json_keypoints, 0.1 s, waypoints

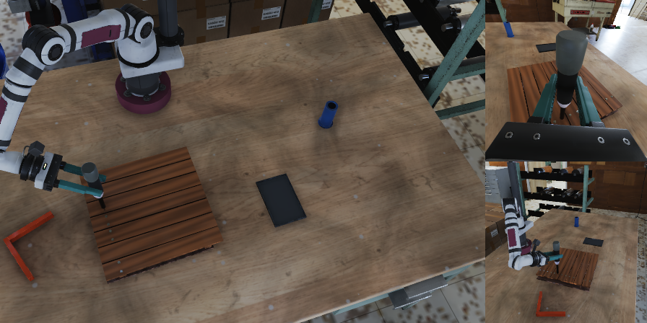R 390 -184 167, 40 86 -31, 91 -42 0, 29. Camera 1003 -117 1210, -47 24 -85, 32 94 8
{"arm": {"points": [342.4, -288.0, 204.4, 367.5, -174.1, 166.7, 412.4, -194.8, 166.7]}}

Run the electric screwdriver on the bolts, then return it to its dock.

{"arm": {"points": [342.3, -287.2, 200.6, 380.3, -179.6, 162.0, 398.9, -188.1, 162.0]}}
